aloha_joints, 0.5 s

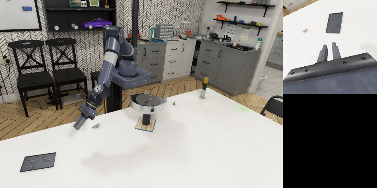R joints 54 65 68 -75 24 -72, 387 -595 154, 3 -71 -70, -99 7 -11, 16. Torso joints 585. Base. Camera 1180 -896 776, -65 61 -46, 66 75 5
[0.937, 1.132, 1.193, -1.305, 0.427, -1.258, 0.15, 0.585, 0.000, 0.000, 0.000]

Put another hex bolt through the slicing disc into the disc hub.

[1.078, 1.416, 0.846, -1.814, 0.276, -1.077, 0.15, 0.585, 0.000, 0.000, 0.000]
